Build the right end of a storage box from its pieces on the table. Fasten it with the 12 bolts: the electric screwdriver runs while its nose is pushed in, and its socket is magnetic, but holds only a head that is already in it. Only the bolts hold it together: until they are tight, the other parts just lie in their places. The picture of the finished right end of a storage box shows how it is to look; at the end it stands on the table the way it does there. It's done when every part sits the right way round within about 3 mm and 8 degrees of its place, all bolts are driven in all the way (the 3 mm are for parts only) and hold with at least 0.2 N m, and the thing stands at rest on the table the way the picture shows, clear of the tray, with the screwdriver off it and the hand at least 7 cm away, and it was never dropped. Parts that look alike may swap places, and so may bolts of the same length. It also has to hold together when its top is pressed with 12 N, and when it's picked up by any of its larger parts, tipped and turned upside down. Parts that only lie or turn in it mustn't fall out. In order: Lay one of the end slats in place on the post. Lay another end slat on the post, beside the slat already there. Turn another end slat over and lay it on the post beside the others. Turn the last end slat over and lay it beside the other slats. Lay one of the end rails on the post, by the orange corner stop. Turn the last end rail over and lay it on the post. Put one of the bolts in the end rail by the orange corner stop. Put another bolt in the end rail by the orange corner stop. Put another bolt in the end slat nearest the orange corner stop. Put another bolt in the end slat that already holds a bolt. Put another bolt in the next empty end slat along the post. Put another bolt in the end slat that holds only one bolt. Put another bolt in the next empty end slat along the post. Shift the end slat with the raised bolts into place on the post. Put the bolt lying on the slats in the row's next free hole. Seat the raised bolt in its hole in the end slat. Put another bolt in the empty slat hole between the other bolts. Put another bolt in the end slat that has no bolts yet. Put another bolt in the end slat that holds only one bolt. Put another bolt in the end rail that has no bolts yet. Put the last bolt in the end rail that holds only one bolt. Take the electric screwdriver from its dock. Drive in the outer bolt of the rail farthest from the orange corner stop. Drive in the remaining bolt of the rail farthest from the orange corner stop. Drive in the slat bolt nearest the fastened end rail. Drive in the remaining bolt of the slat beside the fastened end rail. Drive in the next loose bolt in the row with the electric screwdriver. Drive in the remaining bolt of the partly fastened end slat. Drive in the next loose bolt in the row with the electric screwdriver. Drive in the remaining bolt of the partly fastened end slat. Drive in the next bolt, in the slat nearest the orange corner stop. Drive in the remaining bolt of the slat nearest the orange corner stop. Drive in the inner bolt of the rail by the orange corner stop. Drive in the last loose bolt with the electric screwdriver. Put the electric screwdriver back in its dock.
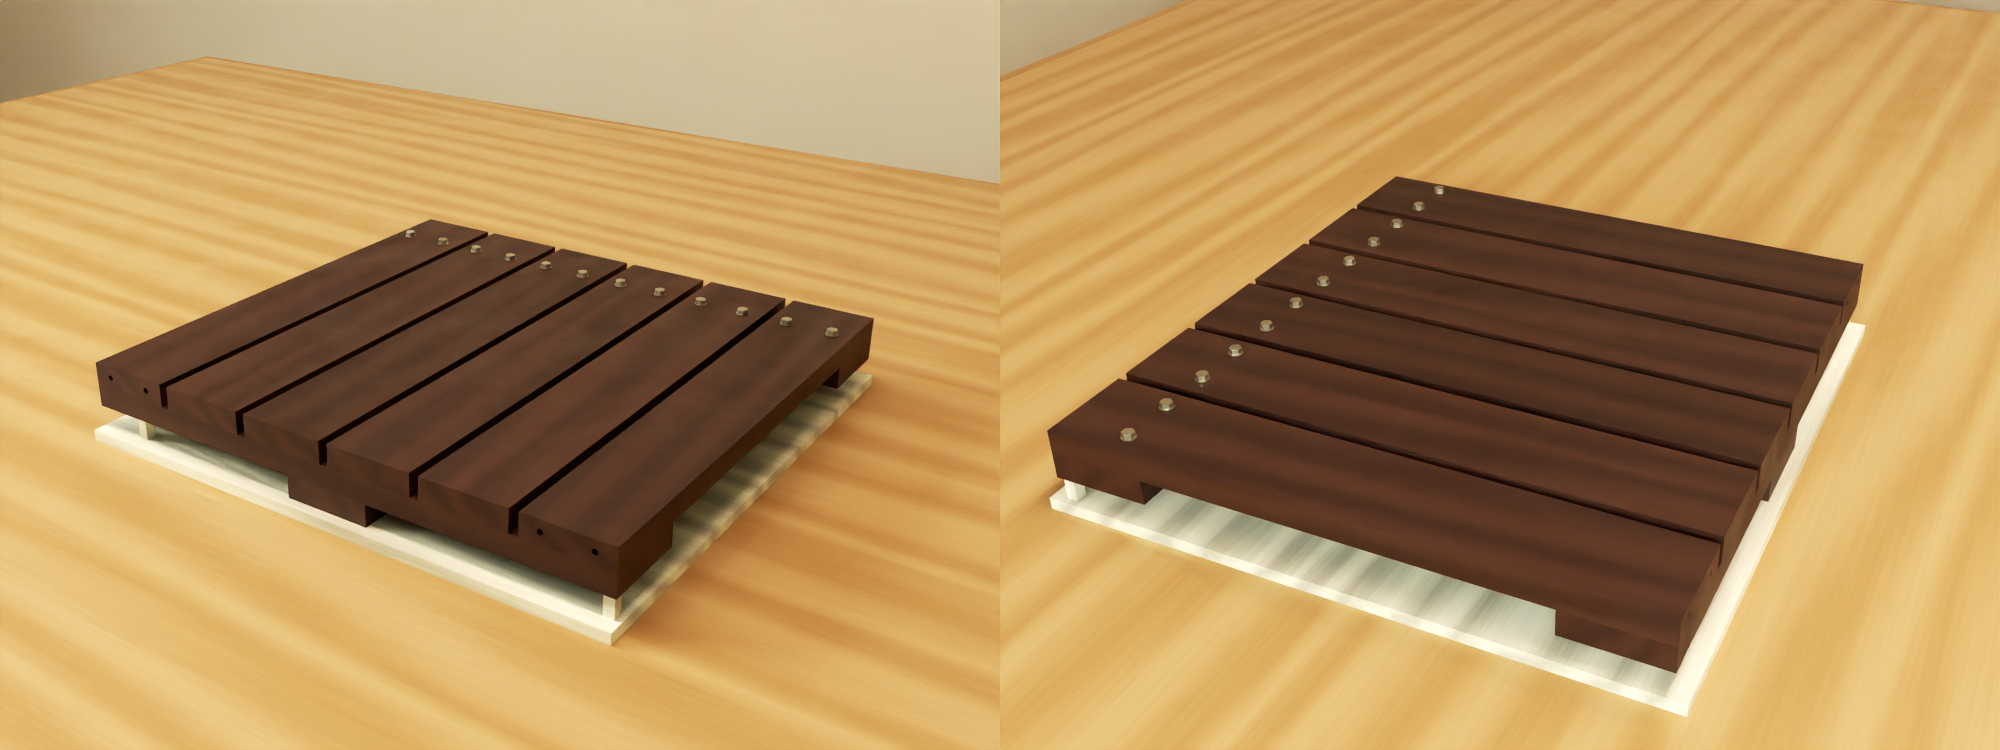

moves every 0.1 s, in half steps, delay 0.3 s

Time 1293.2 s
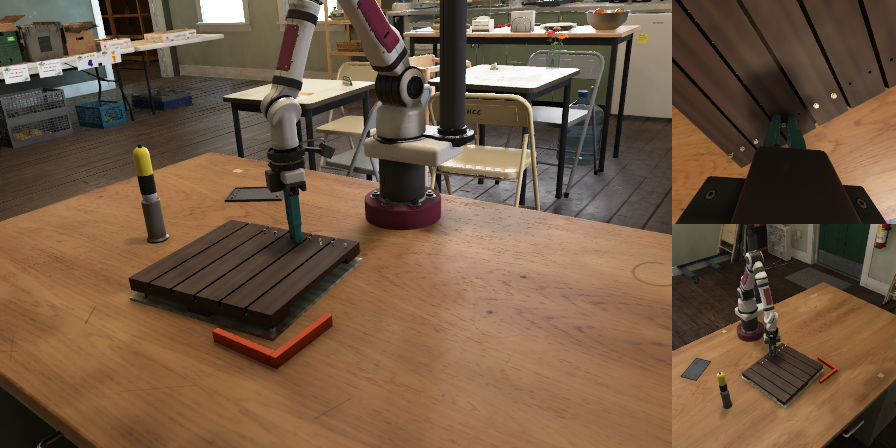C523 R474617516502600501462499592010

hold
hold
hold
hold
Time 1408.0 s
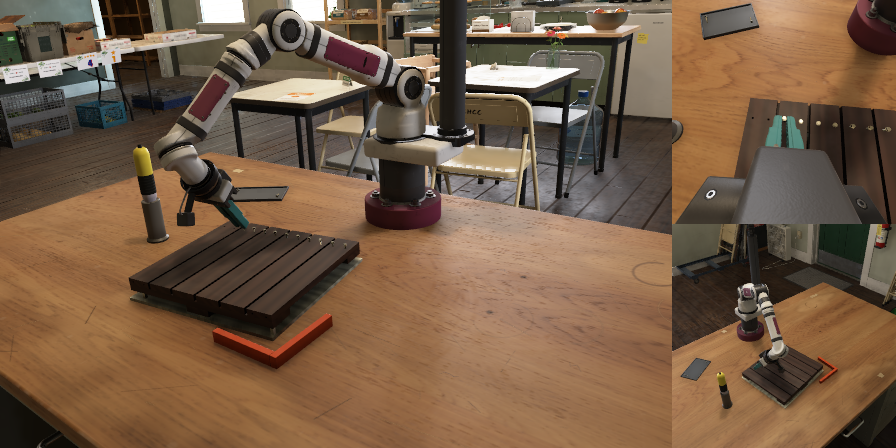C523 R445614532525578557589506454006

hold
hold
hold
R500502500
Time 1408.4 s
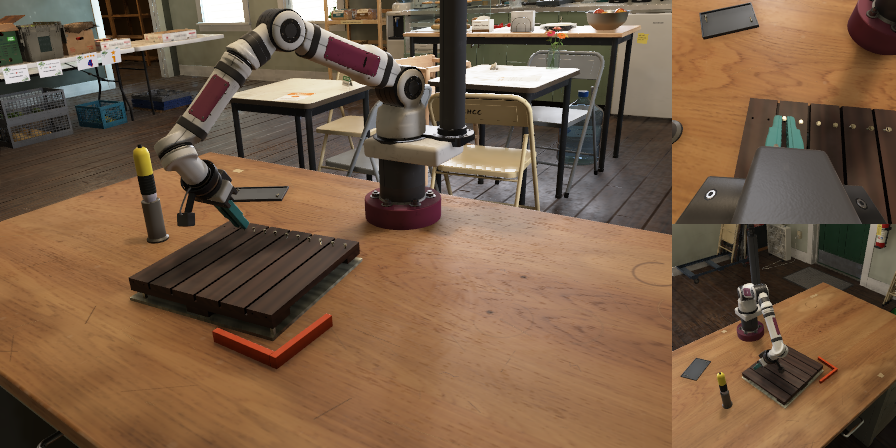C523 R445614532525578557588506454006

R498504499500498500514
R498502499500498500506
R500500500500500500500
hold
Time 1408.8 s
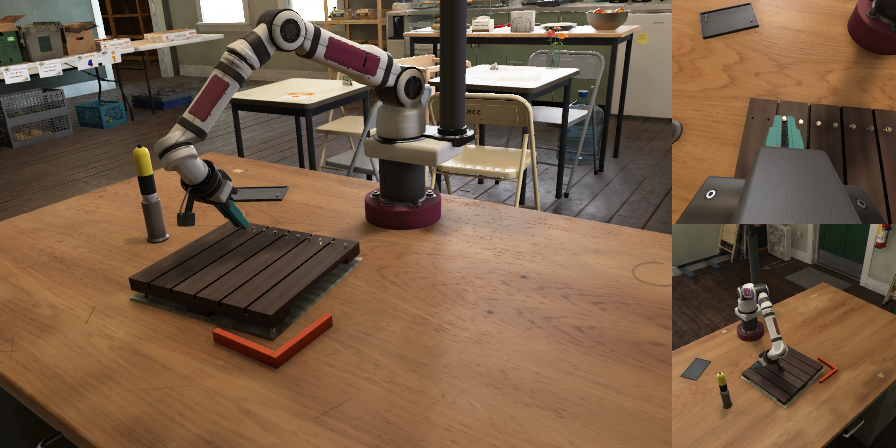C523 R445614532525578557589506454006

hold
hold
hold
hold
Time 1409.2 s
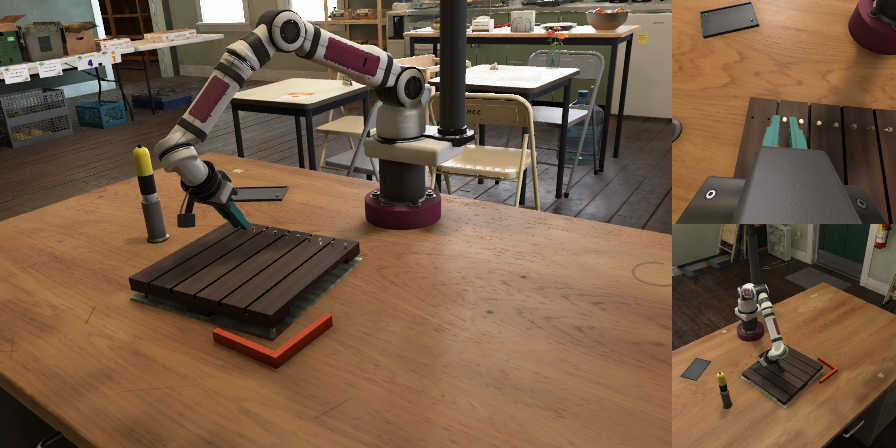C523 R445614532525578557589506454012

hold
hold
hold
hold
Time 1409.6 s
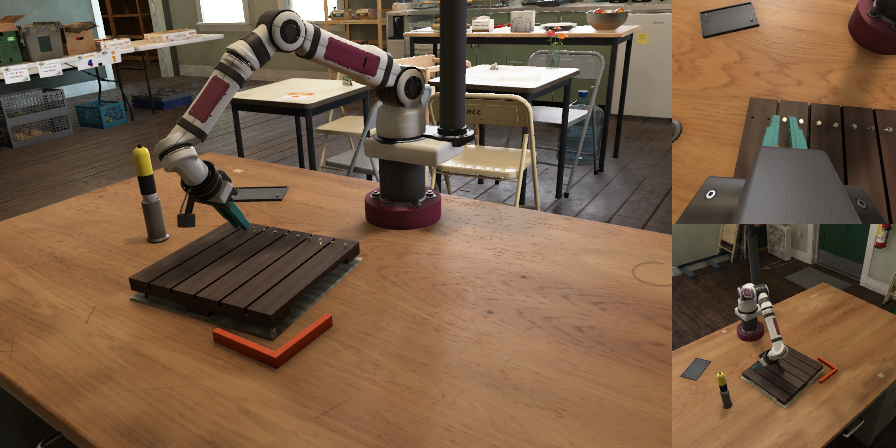C523 R445614532525578557589506454012

hold
hold
hold
hold
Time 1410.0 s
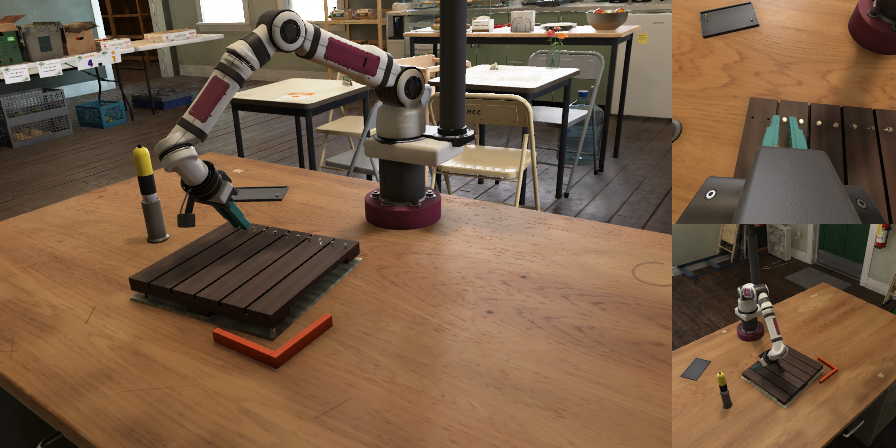C523 R445614532525578557589506454012

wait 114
R500492500
R500480500497500501500
R497472514488498505500
R490472538478496511500
R485478563470496513500
R482486582466496515500
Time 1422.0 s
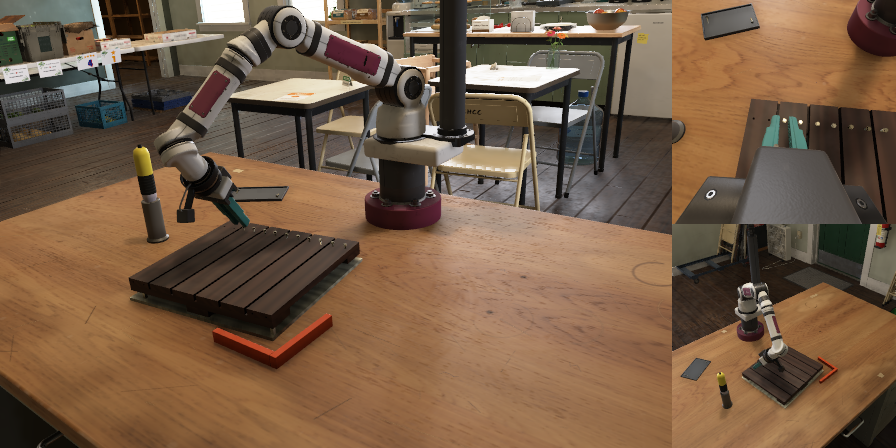C523 R445611533523580555589505454012

R482490590463496516500
R481492592463496516500
R481496592466496515500
R478498593466496515500
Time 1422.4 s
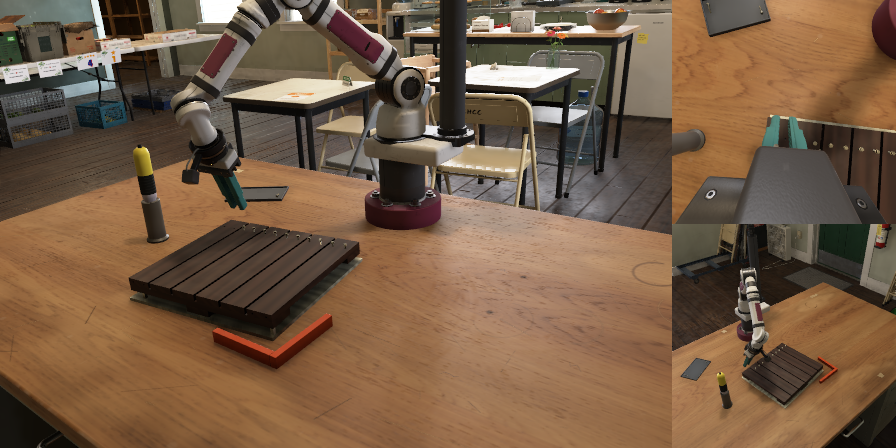C523 R442608548513593534590504456012

R479502591466496515500
R482504589467496514500
R485506583470496513500
R485506576472496514500
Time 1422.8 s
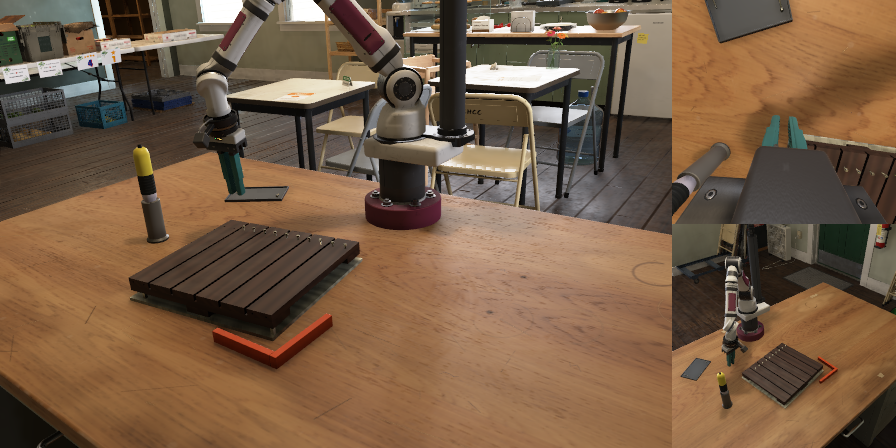C523 R437607566502600509590503457012

R486508570474496513500
R484510569473498512500
R482514573471498511500
R481520579470496513500
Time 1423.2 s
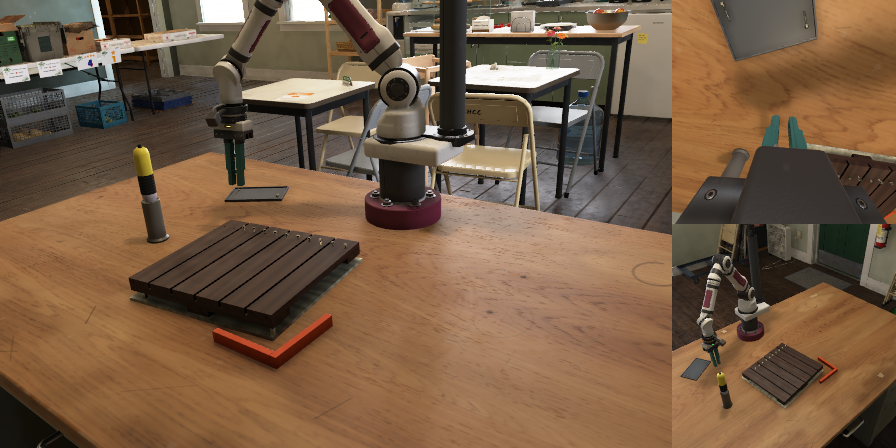C523 R434608582492599488591502459012

R483522584467496514500
R481524588464498514500
R480524590464498514500
R481526588464498514500
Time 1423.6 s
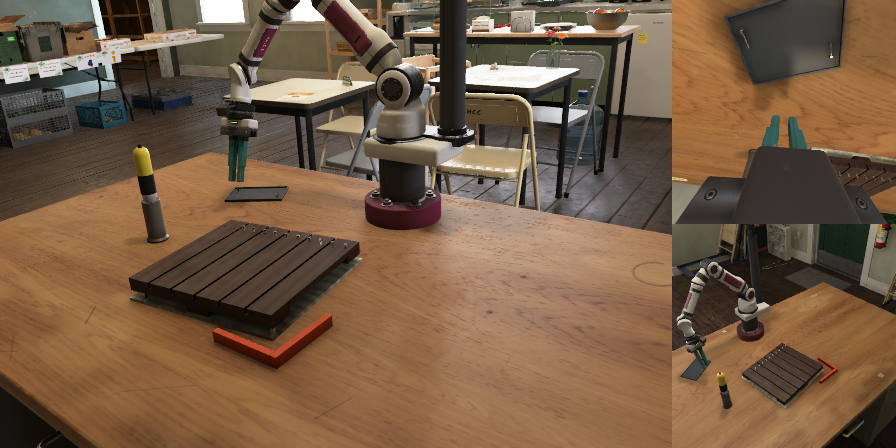C523 R431612598485593465592500461012

R483530580466498515500
R484534569467498514500
R489534544476498510500
R496532519488500505500
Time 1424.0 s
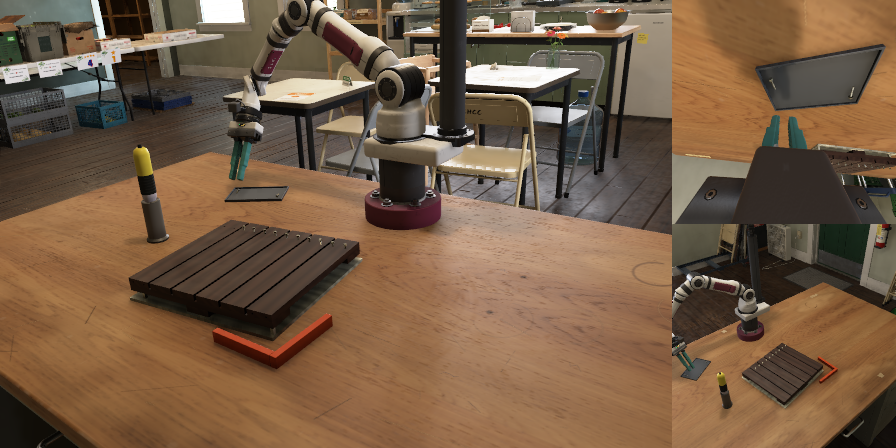C523 R427617616477578442593499462012

R498522503
R498510499
hold
hold
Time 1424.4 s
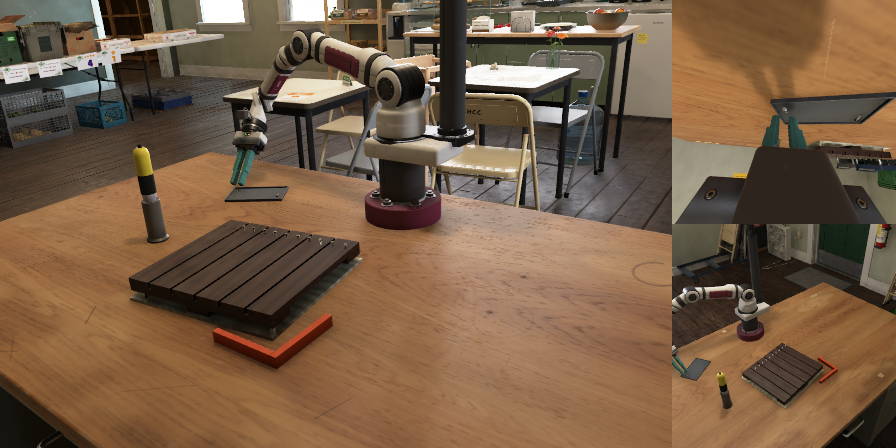C523 R426623622474570434593499463012

hold
hold
hold
hold
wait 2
